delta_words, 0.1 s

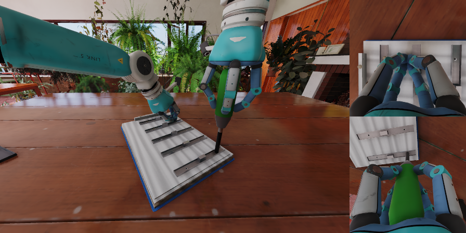R 105 80 227, 0 100 1, 93 0 -36, 26, tips 0 -20 122, 20 0 122, 0 19 122, -21 0 122. L -7 191 393, 43 83 35, 89 -33 -31, 0, tips 0 6 123, 5 0 124, 0 -4 124, -2 0 124. Base. Head -24 25. Camera 221, 0 42 91, 100 0 0

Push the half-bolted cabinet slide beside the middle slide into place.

R down 1 tipaway 0 close 15t501531478i460496467m503462469r539496468 L right 6 down 7 near 7 tipnear 1 cw 1t500470473i458500453m500541451r539500453 B500500500 E499500
